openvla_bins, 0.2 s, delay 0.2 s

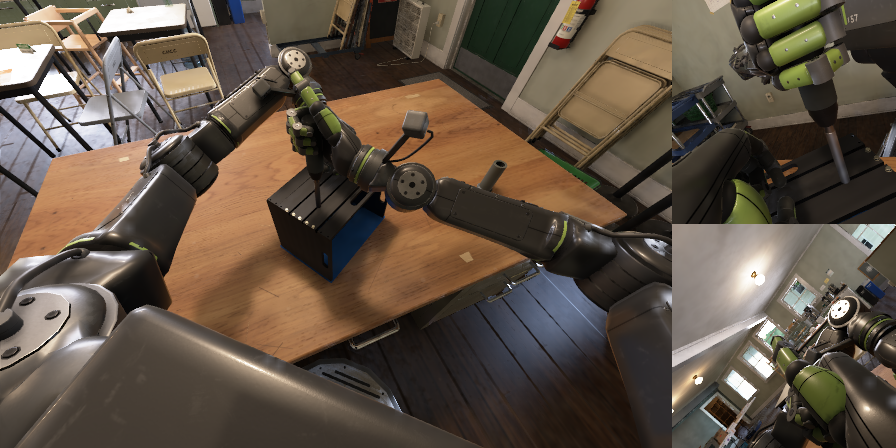R -97 -140 367, -99 5 -16, -12 -89 44, 0, tips 64 95 80, 22 34 63, 6 32 58, -11 29 54, -28 42 70. L -7 -106 542, 4 86 51, -78 -30 56, 3, tips 18 -34 106, 18 -60 108, 6 -44 74, -10 -40 66, -21 -39 60. Base. Camera 607, 0 -59 -81

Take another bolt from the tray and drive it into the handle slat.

128 127 126 128 128 128 0 128 128 128 128 128 128 128 128 128 128 128 128 128 128 128 128 128 128 128 128 128 6 128 128 128 128 128 128 128 128 128 128 128 128 128 128 128 128 128 128
